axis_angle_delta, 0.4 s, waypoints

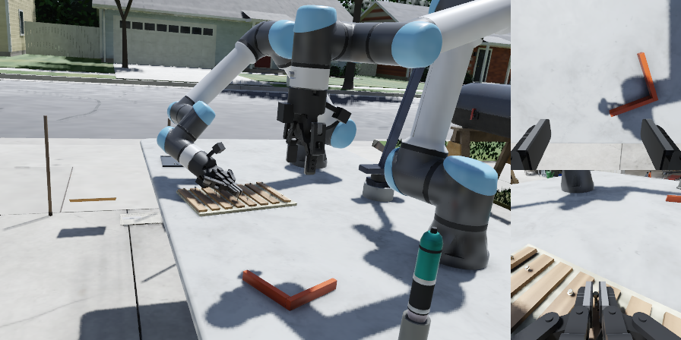R 507 21 49, -60 71 -38, 76 65 0, 6. L 480 399 230, 0 0 -100, -1 100 0, 85. Camera 846 1185 443, -31 -91 -26, -95 31 7

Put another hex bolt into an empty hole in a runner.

right position: 0.4 -0.1 0.0; rotation: -0.47 0.89 0.00 1.1; gripper: 0.0
left position: 0.0 0.0 0.0; gripper: 8.5
